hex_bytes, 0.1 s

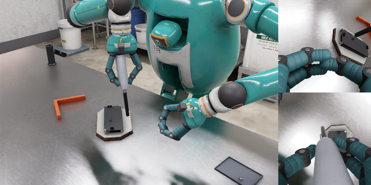R -51 390 817, 3 99 -15, -100 2 -8, 18, tips 0 -17 143, 12 20 145, -12 16 145. L 59 500 717, -79 58 21, -18 -54 82, 0, tips 0 2 127, 12 0 128, -12 -3 130. Base. Camera 608, 0 47 88, 100 1 0

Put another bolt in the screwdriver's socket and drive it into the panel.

7D88168807BD7917A6F8D80080080080080080080080080078B73D74C8A2730763FFF80087781880078C81780078D818800800800
